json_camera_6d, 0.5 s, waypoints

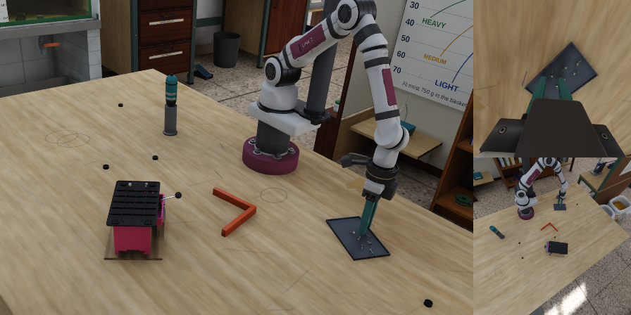R 311 164 1131, -10 87 49, -55 37 -75, 24. Camera 699, 9 -87 -49
{"arm": {"position": [0.311, 0.164, 1.131], "rotation": [0.829, 0.343, -0.441, -0.551, 0.365, -0.751], "gripper": 0.024}}

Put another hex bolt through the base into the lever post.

{"arm": {"position": [0.310, 0.168, 1.133], "rotation": [0.834, 0.339, -0.436, -0.544, 0.368, -0.754], "gripper": 0.010}}
